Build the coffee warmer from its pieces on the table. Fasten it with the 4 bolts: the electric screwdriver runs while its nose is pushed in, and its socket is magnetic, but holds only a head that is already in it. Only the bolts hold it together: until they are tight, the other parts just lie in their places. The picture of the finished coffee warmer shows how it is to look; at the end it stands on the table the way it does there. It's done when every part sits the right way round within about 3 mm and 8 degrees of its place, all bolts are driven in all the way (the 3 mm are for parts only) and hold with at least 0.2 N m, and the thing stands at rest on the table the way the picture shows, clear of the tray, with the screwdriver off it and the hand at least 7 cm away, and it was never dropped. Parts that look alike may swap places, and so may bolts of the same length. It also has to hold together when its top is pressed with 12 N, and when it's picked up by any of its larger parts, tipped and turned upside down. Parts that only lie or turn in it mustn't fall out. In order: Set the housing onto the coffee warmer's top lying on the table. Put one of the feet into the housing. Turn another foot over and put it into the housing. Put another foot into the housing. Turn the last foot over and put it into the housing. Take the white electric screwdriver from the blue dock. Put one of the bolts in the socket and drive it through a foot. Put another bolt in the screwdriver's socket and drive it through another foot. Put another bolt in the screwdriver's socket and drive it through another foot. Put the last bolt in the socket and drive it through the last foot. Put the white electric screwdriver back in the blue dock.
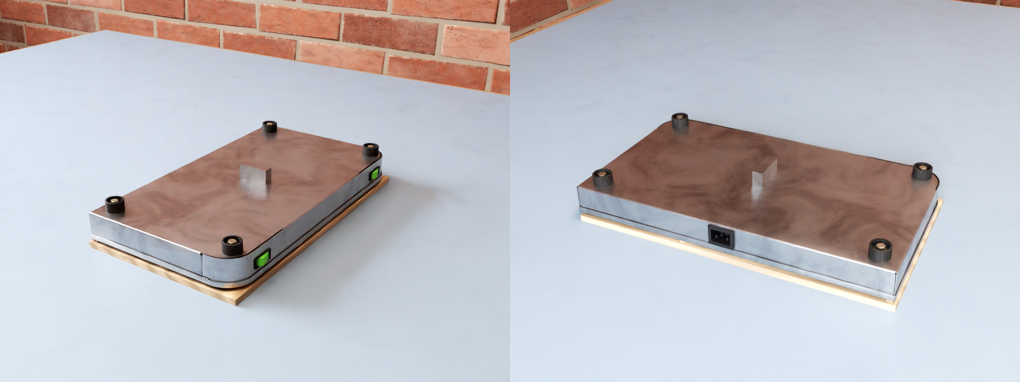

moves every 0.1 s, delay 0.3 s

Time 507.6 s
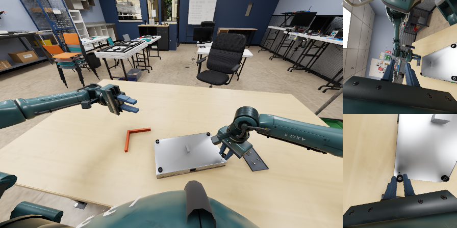C540 R556614313501600498452502588018e618552269 L468562332590498456503600502028e383544290 E510541

R498506499
R499506500
R500505500
R500505500
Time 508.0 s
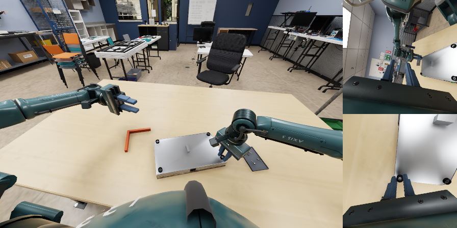C540 R555616312501600498452502588018e617553269 L468562332590498456503600502028e383544290 E510541

R500505501
R500505501
R500500500
hold
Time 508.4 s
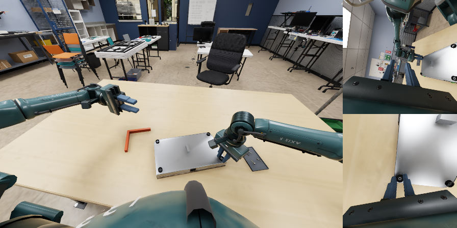C540 R555618312501600498452502588018e617554269 L468562332590498456503600502028e383544290 E510541

hold
hold
hold
hold
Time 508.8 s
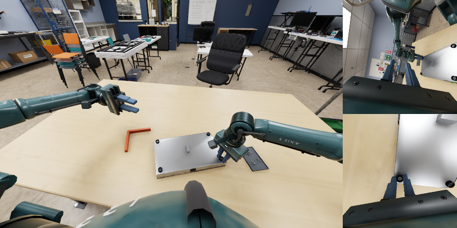C540 R555618312501600498452502588018e617554269 L468562331590498456502600502028e383544290 E510541

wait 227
R500500500500500500514
R500500500500500499508
hold
R500500500500500500500
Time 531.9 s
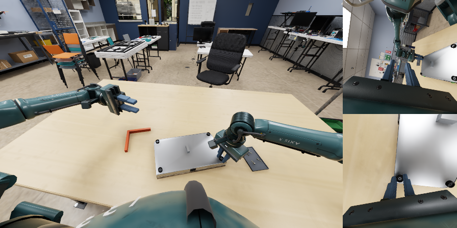C540 R555618312501600498452502588021e617554269 L468562332590498456503600502028e383544290 E510541

hold
hold
R500499500
R500495500
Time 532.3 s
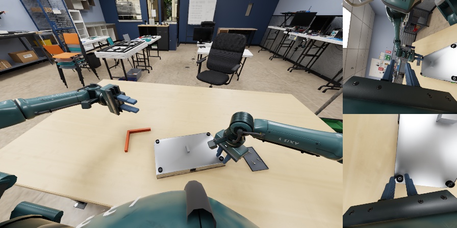C540 R555618312501600498452502588026e617553269 L468562332590498456502600502028e383544290 E510541

R501488500
R503479500
R507472500
R520471500
R534472501
